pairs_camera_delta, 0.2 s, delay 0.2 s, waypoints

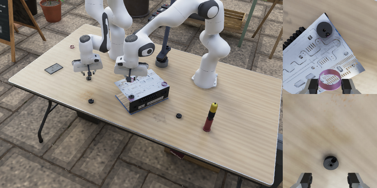R -371 -147 1824, -5 73 68, -96 14 -23, 56. L -65 -97 1588, -4 73 69, -100 -9 4, 36. Camera 1215, 5 -73 -68

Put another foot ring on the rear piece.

R: position x=+0 y=+2 z=+3 rotation rx=-0.2 ry=+0.3 rz=-0.3 | L: position x=-41 y=-7 z=+36 rotation rx=-0.1 ry=-3.2 rz=-2.5 grip=-6
